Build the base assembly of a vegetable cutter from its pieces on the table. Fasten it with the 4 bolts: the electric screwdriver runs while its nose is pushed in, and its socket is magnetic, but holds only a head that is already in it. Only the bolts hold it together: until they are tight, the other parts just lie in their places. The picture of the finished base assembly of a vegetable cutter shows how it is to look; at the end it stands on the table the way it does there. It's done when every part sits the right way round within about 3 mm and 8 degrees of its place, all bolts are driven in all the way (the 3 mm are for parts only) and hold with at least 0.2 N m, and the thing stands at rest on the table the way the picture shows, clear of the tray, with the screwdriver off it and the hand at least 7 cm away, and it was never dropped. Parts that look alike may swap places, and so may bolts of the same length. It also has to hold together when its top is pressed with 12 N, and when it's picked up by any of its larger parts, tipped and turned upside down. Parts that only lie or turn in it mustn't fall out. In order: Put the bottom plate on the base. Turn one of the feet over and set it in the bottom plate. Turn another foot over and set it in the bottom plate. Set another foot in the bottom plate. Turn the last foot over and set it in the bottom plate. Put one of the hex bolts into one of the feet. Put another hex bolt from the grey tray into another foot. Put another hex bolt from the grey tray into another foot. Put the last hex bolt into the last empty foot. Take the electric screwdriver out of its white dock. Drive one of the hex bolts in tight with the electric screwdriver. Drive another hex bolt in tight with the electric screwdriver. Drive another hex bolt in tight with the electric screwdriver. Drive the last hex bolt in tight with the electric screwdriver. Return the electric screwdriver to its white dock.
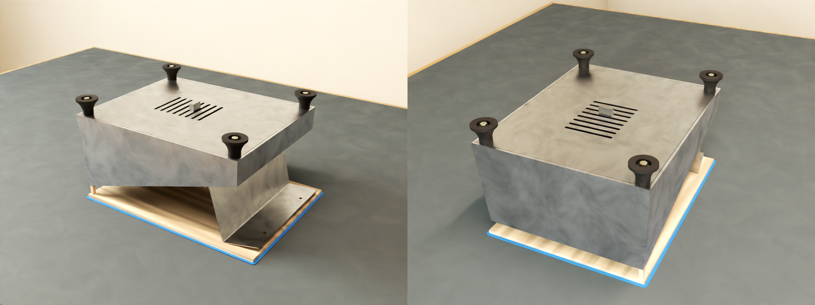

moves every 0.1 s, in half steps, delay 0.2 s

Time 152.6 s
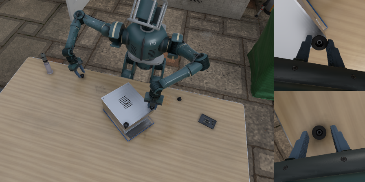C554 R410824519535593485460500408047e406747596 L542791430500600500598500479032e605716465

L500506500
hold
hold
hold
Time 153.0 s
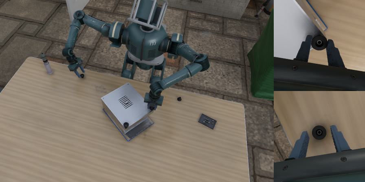C554 R410824519535593485460500408047e406747596 L542793430500600500598500479032e605717464

hold
Le510520492
hold
hold
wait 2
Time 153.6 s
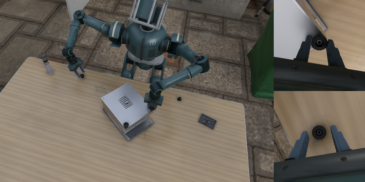C554 R410824519535593485460500408047e406747596 L542793430500600500598500479032e606719463

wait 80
R500502500 L500500500500500500514
R501510502
R503518503
R503520501
R500516500
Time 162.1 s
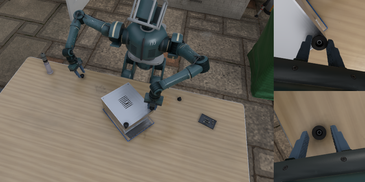C554 R410825519535593485460500408047e406747596 L542793430500600500598500479032e606719463

R500514500
R500512500
hold
hold
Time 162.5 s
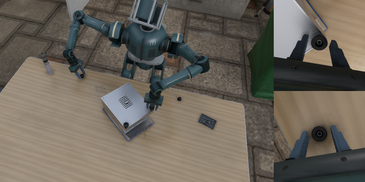C554 R410828519535593485460500408047e405747595 L542793430500600500598500479046e606719463

R500500500500500500460
R500500500499500498460
R500500500499500498460
R500500500500500500463
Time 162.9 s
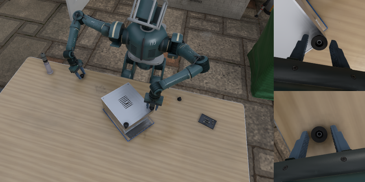C554 R411829519535593485460500408041e405747594 L542793430500600500598500479046e606719463

hold
hold
hold
hold
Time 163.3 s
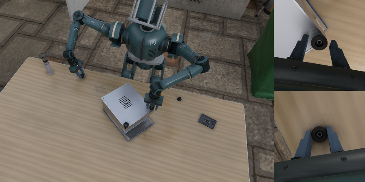C554 R411829519535593485460500408031e405747594 L542793430500600500598500479046e606719463

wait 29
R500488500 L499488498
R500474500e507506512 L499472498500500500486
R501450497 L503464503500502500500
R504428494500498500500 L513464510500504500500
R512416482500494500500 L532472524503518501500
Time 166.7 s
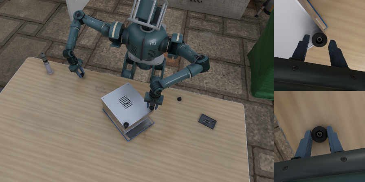C554 R410823519535593485460500408031e406747597 L542788430500600500598500478033e607718465

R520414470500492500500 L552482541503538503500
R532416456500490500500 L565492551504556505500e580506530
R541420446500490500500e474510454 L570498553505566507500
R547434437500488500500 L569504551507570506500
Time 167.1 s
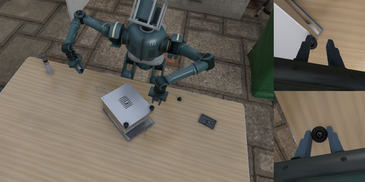C554 R413808514535593486464500407032e406747596 L550784436499600501592502460032e614718468

R550446432500488500500 L568510550507570506500e575532540
R552454427499490498500 L568510550506570508500
R554462426499490498500 L568514550504568509500
R557468424500490500500 L566520550504570509500
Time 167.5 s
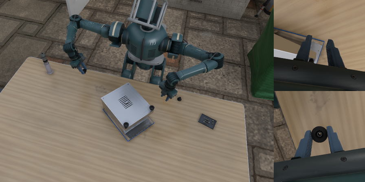C554 R425793499536593490473500404031e399748579 L566785449495600507555509417032e636725478

R559472423498490501500 L562524550504570509500
R558478422497490499500 L562528550503570512500
R559480417499490498500e500492392 L562528550501570513500
R559482417500490500500 L561534548501568513500
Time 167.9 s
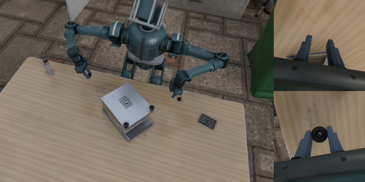C554 R437787483537593492480500402031e395748558 L580790459492599512507513401032e649735490

R557486418498490501500 L559540547502568514500
R557492418497490499500e523494399 L556548546502570514500
R558494420499490498500 L551552544500570515500e525554570
R557500422500490500500e534492410 L542564539498568516500
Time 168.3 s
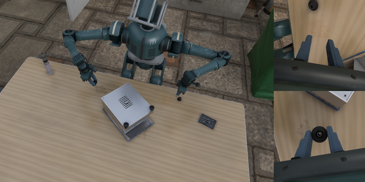C554 R449784465538592495488500401031e398747535 L592799470489598517457511410032e658745506

R554504428498492501500 L536574530499568518500e513540551
R542508444e530494442 L527574519497554514500
R527522465500498500500 L517574510499534509500
R512524482 L508558503500518504500
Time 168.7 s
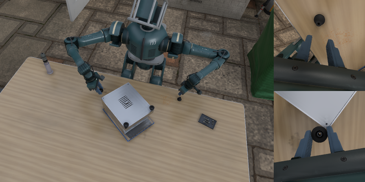C554 R461785450538593497494500400031e406746518 L600814476486597522420502439032e661753517

R505530496 L503544501
R500520500 L500522500
L500508500
hold
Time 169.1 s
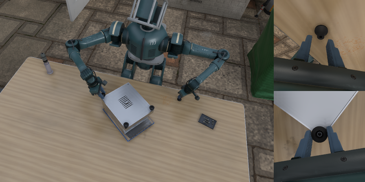C554 R462789448538592498494500400031e407747515 L601823477486596523416501446032e661752516

hold
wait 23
R500504500499500498500
R500510500
R500514500499500498500
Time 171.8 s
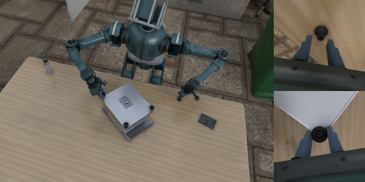C554 R462790448538592497494500400031e407748516 L601823477486596523416501446032e661752516

R500512500
R500510500497500499500
R500506500
R500504500
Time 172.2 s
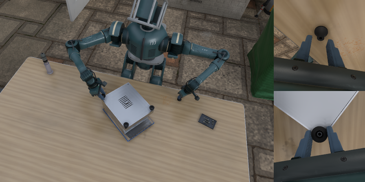C554 R462792448539592497494499400031e406749516 L601823477486596523416501446032e661752516

hold
hold
hold
Re503518497
hold
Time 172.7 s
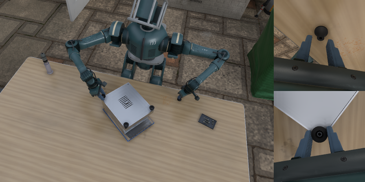C554 R462793448539592496494498400031e406750517 L601823477486596522416501446032e661752516

hold
hold
hold
hold
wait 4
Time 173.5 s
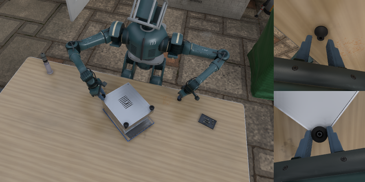C554 R462793448539592496494498400031e407752516 L601823477486596523416501446032e661752516

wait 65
R500500500500500500514
L497506499
L496516500
L496520500
L498520501498500501500
L500514500
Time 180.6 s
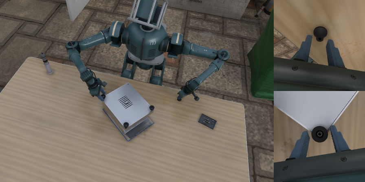C554 R462793448539592496494498400045e407752516 L601825477486596523416501446032e660752514

hold
L500502500
L500500500500500500468
hold
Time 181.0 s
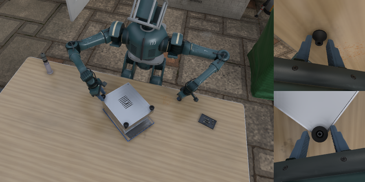C554 R462793448539592496494498400045e407752516 L601828476486597522416500446032e660752514

hold
hold
hold
hold
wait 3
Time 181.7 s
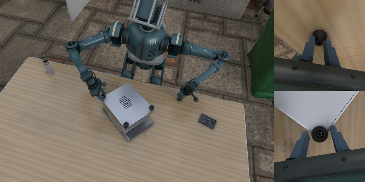C554 R462793448539592496494498400045e407752516 L601828476486597522416500446017e660752514

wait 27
R500498500 L500498500
R500488500 L498484501
R499476498500500500505 L498464501
R500460500502500499500 L497436499502496504500
R503448501507504495500 L493414499505492511500
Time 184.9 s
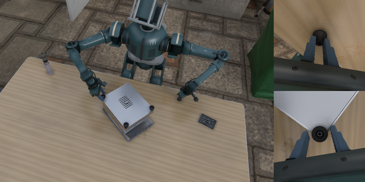C554 R462792448539592496494498400045e407752516 L600827477486597522416500446016e660752514

R509442505515512485497 L480402500510486524500
R515442509526520474500 L466398497516482534500
R521446513533522471500 L452398494520478542500
R525450513538522471500 L439402493522476543500
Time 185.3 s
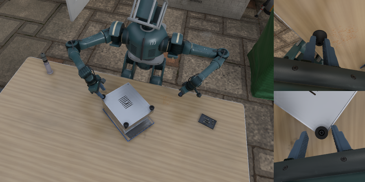C554 R463782448544590499490504401047e407749515 L598810476477594523420495441016e661753520

R528454516540522470500 L425408492523476545500
R532456519540522472500 L414414490525478544500
R535462522541518474500 L407430489525478544500
R539464525544516475500 L400442488526478546500
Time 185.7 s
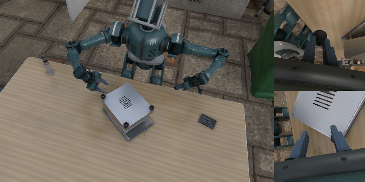C554 R468771451563577513478534408047e409748513 L586789475446578530434482427016e661752519

R541470526546514474500e503506497 L394452484527480545500
R546472526546514476500 L391460483529482544500e484482446
R546478526547510478500e503514497 L393466482529482544500
R545482525548508480500 L393468482529484544500
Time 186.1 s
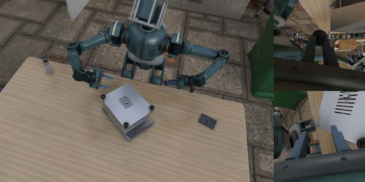C554 R476763457578557525477564427047e410750511 L565776473421551533452479415016e659748511

R547478524548506480500 L392466480529486544500
R547486524551504481500 L391470478531486543500
R547488519551502481500 L392468475531486543500e446516412
R548492517549500482500 L396466478530490542500
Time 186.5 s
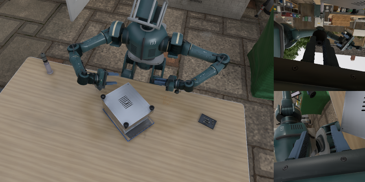C554 R486759462587534536484588456047e411753511 L543769469406517531467486407016e654746496

R549494514546498485500 L404462482526492537500
R548496510538496488500 L417462483520494528500e440540438
R545496505523496493500 L439470489511496517500
R543500499 L460478493
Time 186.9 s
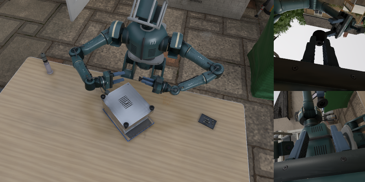C554 R496757466590508544496599490047e413759508 L521761465405483525475498403016e641752479

R539500495 L481488497501498502500
R534500494500502500500
R528500495 L498502501
R523500497e508494488
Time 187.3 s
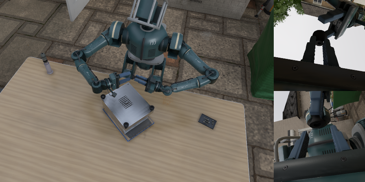C554 R506756466589501546499600500047e417762504 L512756463406474522477501403016e634755472

R514500496 Le499498498
hold
hold
hold
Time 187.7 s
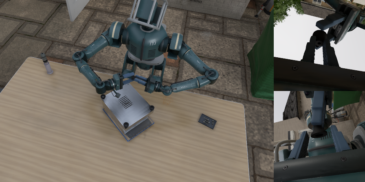C554 R511756466589501545499600501047e419761502 L512756463406474522477501403016e634755472

hold
hold
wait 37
R500500500500500500460
R500500500500500500460
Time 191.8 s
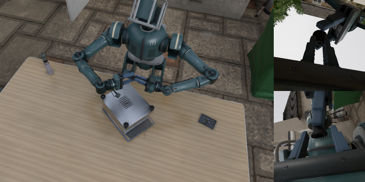C554 R511756465589501545499600501047e419761502 L512756463406474522477501403016e634755472

R500500500500500500460
R500500500500500500467
hold
hold
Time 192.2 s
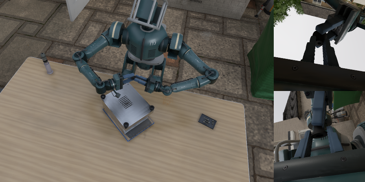C554 R511756465589501545499600501031e419761502 L512756463406474522477501403016e634755472

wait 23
L500500500500500500515
L500500500500500500514
hold
hold
R498500501 L502500499
R488500503 L516500496
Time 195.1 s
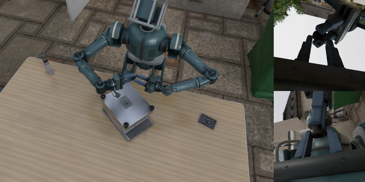C554 R511756465589501545499600501031e419761502 L512756463406474522477501403030e634755472

R479500507 L536500492500500500487
R473504513504496509500 L556502488502500499500
R472510520509490522500 L570504486502500495500
R478516526513486536500 L587506481506500484500e555468559
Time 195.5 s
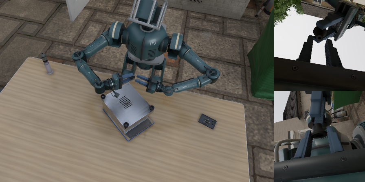C554 R508756467589501545498600501031e417761504 L517756462406474522477501403018e639754476

R486520530517484545500 L599508478511500474500
R495526530517484551500 L605512476515498463500
R499532529516486554500 L608518473519496457500
R501532528514490555500 L611520471520494455500
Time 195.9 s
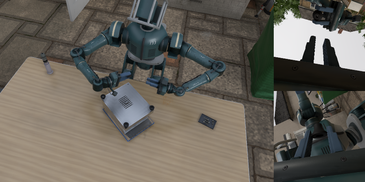C554 R503759471583516553476597508031e416754504 L533757459404483520478507403017e648748486

R499532524511492554500 L610522474520492455500
R498536522510494556500 L615522474519488453500
R500536520510496556500 L615522474518488456500
R501538517508498555500 L615526474518486456500
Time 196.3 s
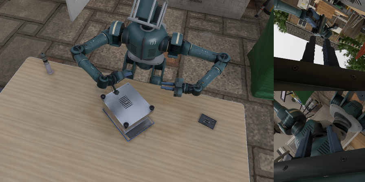C554 R503767478565543563436575515031e420744500 L559762452402515515490529405017e658747506

R499538513504500557500 L613528475518484456500e507514527
R498538510501502556500e534456482 L613530475516482456500
R497540508500504556500 L614532472516480456500e503508512
R496538506497504555500 L612534473515478457500
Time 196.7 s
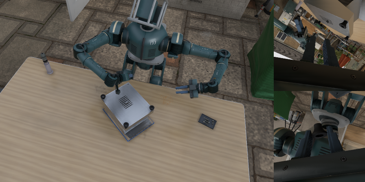C554 R503774481545560566413546518031e425738497 L580766448409540509509540409017e660749512

R493540505495506552500 L613538475515478457500
R494536502494506537500 L611540475514476460500
R496540502496504526500 L611548475511474459500
R498534501 L609552476509474459500
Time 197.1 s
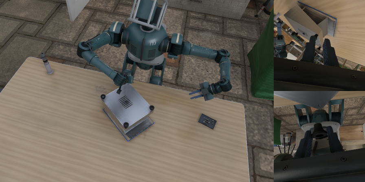C554 R502783482518575564402505521031e434730492 L607775442427568501539543419017e660750514

R500526500 L608558474509472459500
R500514500 L604564474506470458500
L598570476505468459500
L591576479503468460500
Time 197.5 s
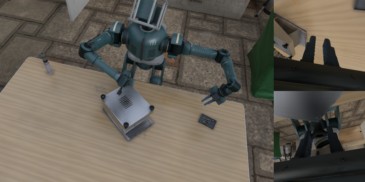C554 R501790482513577562403498522031e435731491 L630786437450586494566534432017e660750515

L586586482501468461500
L569594484498470464500
L556602488498474468500
L537596491497482477500
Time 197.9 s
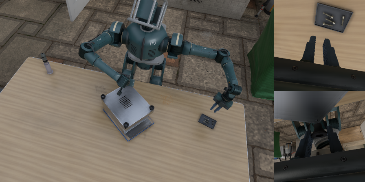C554 R501790482513577562403498522031e435731491 L649803433478597487586514451017e661751515

L521586493497490488500
L510564498498496494500
L503542501
L500520500
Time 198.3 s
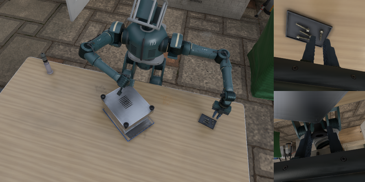C554 R501790482513577562403499522031e435731491 L656820432492598485592501461017e660751514

hold
hold
hold
hold
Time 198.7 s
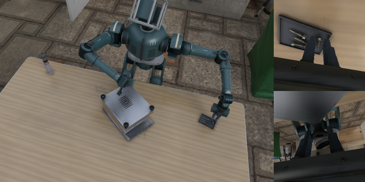C554 R501790482513577562403499522031e435731491 L657826432493598484592500462017e660751513

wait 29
R500506500
R500512500
R500514500
R502512499
R502510499
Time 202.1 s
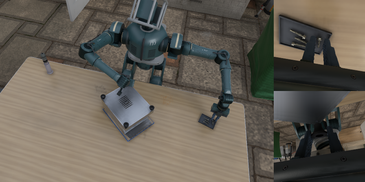C554 R501791482513577562403499522031e435732491 L657826432493598484592500462017e660751513

R500508500
hold
hold
hold
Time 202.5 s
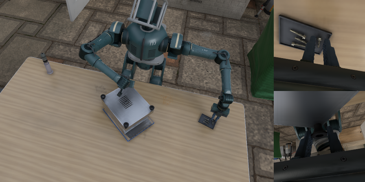C554 R501793482513577563403499522031e436733491 L657826432493598484592500462017e660751513

hold
Re495518498
hold
hold
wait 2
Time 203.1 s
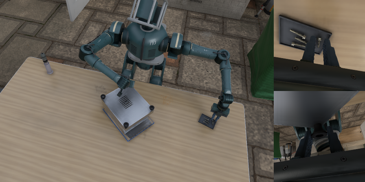C554 R501793482513577563403499522031e435735490 L657826432493598484592500462017e660750513

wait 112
R500502500498500501514 L500502500500500500503
L499506498500498500500
L498512496500496500496
L499516498500496500500
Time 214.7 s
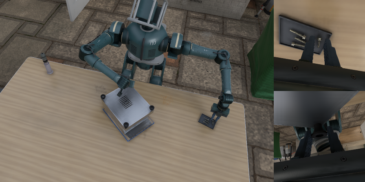C554 R501793482513577562403498522037e435735490 L657826432493598484592500462020e660750513

L500518500
L501516502
L501514502
hold
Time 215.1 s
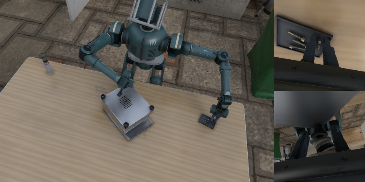C554 R501793482513577562403498522045e435735490 L656830432493598484593500464016e660751512

L500502500
L500500500500500500484
hold
hold
